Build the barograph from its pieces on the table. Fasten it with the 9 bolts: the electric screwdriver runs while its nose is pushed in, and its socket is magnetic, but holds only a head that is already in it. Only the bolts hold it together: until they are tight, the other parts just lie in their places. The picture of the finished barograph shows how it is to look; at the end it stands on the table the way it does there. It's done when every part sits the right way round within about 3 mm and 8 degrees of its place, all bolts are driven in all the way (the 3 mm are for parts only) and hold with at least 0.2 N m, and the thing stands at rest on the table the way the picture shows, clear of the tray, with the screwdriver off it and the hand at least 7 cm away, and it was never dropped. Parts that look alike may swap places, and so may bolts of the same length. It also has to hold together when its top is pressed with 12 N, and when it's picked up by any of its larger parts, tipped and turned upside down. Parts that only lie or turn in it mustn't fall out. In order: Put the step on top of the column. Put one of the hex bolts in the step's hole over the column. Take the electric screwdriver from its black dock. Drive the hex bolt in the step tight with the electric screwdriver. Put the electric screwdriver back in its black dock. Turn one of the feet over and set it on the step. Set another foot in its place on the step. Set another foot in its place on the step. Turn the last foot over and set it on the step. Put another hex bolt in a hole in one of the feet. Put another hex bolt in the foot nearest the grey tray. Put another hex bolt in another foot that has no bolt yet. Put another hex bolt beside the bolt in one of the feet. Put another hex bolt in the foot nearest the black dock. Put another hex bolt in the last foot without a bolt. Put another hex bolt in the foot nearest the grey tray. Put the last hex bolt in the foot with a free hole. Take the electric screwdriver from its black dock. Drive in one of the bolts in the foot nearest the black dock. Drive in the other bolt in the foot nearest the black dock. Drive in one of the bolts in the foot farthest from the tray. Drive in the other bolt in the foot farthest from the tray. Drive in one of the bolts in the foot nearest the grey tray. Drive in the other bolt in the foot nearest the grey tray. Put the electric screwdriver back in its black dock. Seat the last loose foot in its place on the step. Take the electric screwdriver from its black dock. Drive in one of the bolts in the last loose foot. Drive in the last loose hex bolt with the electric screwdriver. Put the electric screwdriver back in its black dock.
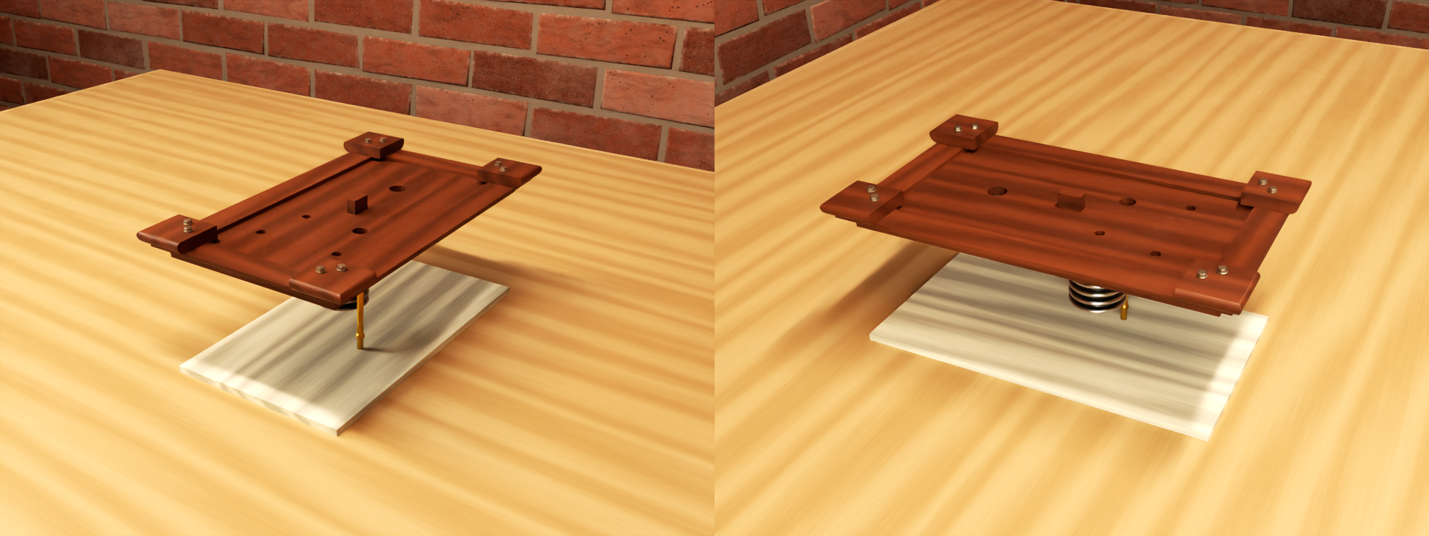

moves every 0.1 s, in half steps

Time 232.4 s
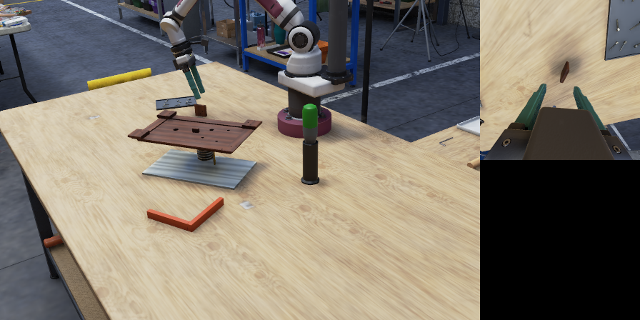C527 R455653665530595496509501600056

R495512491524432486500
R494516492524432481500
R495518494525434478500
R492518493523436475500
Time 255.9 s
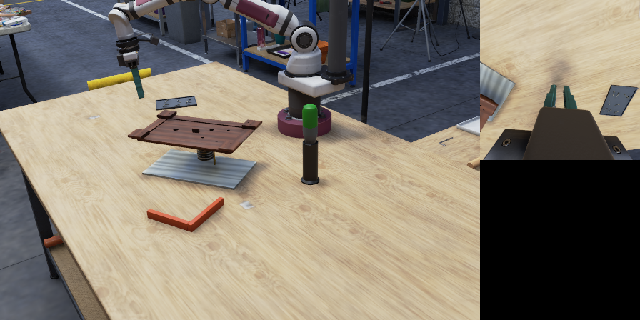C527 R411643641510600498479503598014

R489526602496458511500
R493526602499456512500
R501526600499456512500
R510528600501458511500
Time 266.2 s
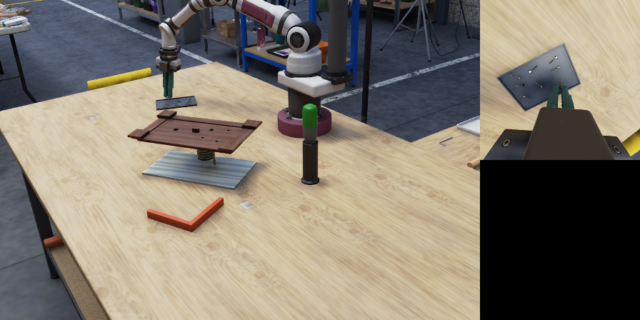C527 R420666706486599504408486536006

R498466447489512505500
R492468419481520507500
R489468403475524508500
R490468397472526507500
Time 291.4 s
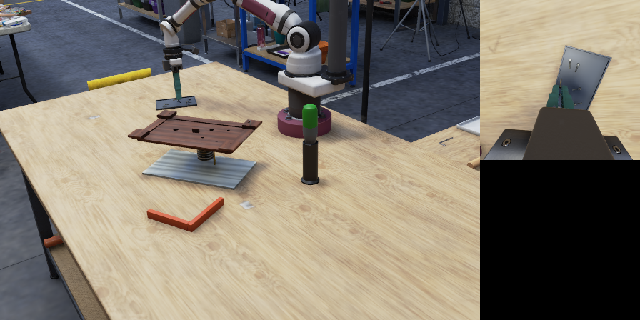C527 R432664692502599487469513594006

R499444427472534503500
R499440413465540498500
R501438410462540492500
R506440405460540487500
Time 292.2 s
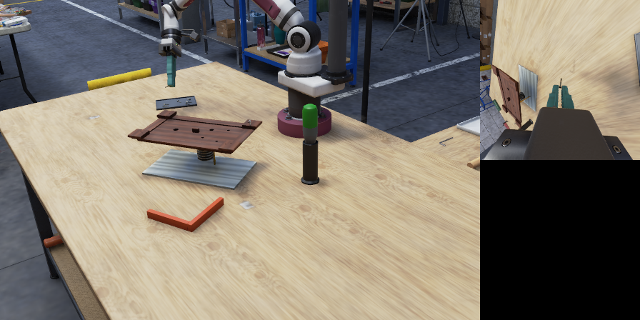C527 R433639653497580441529558576006

R507462386454532454500
R510472387455530447500
R509480390457526441500
R509486390460520435500
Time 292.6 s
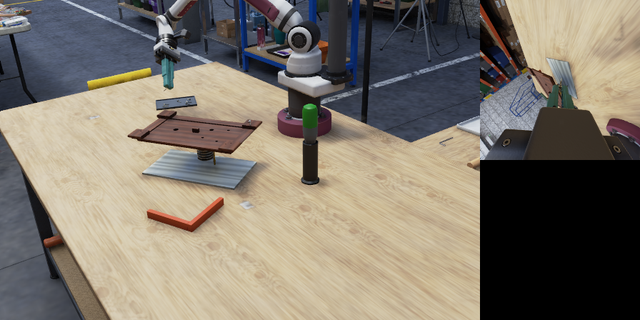C527 R435633629508556418566559546006

R507488391465514430500
R506492396469508430500
R505496403473504429500
R504498415478502435500
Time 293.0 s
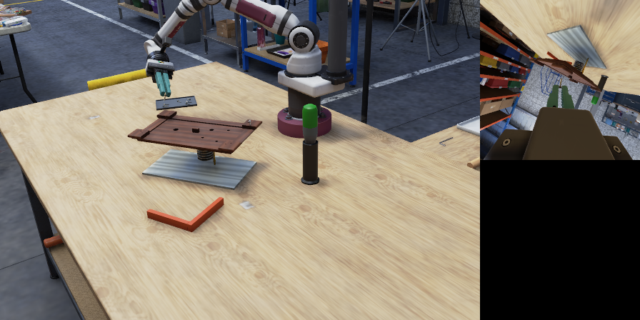C527 R436631606524528407592525531006

R503500431484498446500
R502508454491498464500
R502520477495500482500
R500518491
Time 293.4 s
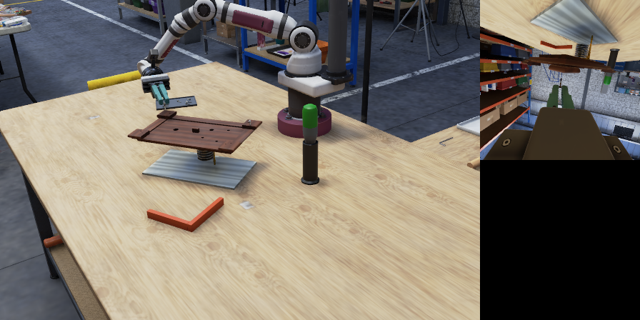C527 R436632596531512406595501532006

R499508498499500498500
R500500500
hold
hold
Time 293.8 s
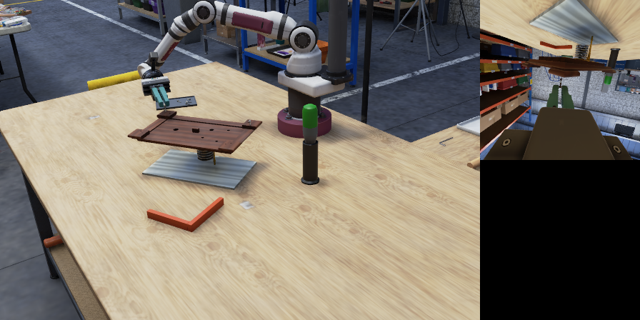C527 R436633595531512406595500532006

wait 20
R497502499
R497504499
R499506498
R499506498
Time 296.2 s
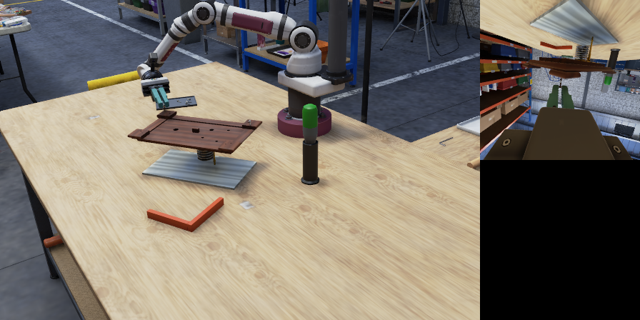C527 R436634595531512406595500532006

R499504498
R499504498
R500506500
R500506500
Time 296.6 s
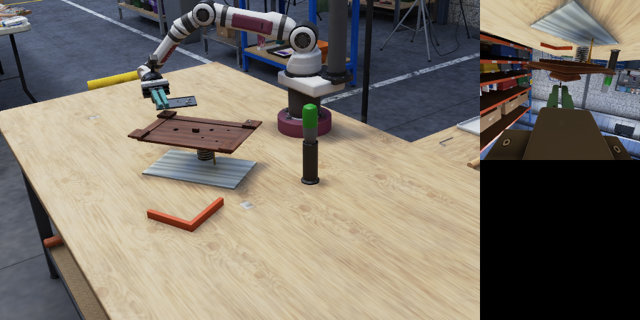C527 R436635595531512406595500532006

R500504500
R500506500
hold
hold
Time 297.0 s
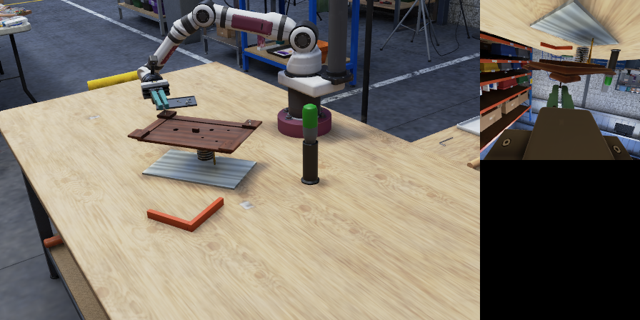C527 R436635595531511406595500532006

hold
hold
hold
hold
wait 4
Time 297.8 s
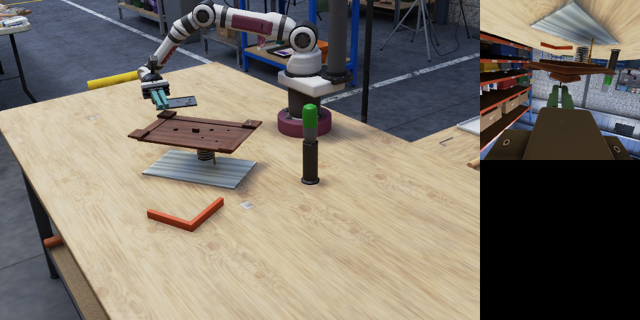C527 R436635595531511406595500532006

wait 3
R500504500
R500502500
R500498500
hold
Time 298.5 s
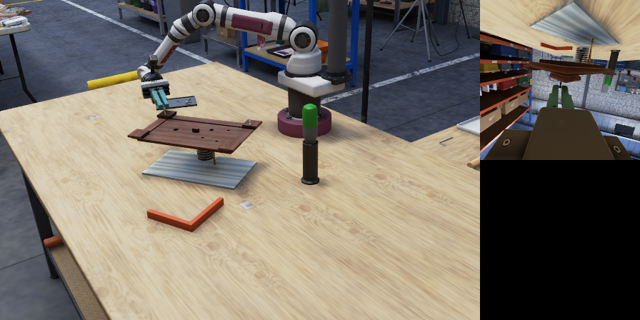C527 R436635595531511406595500532006

R499498503
R499502503
R501504502
R500504500
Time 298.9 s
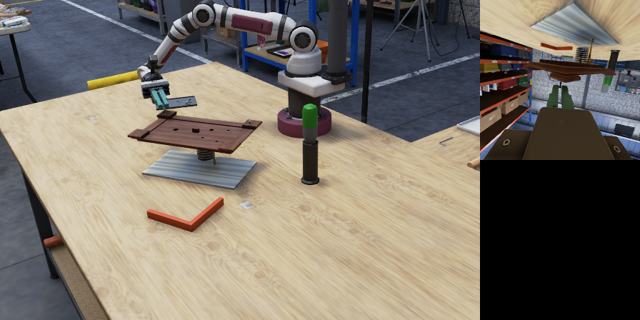C527 R436635595531511406595501531006

R500506500
hold
hold
hold
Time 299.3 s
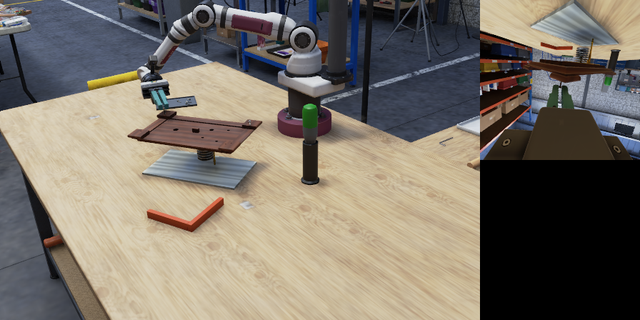C527 R436635595531511406595500532006

hold
hold
hold
hold
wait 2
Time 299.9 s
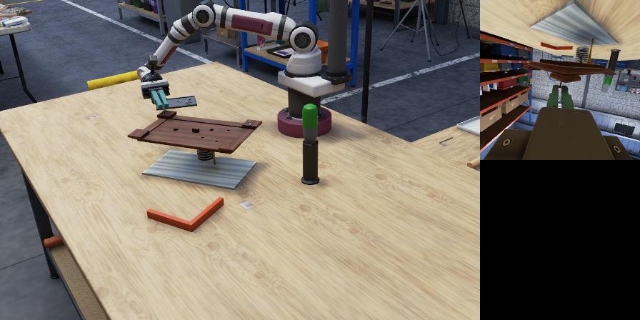C527 R436635595531511406595500532006

hold
hold
hold
hold
hold
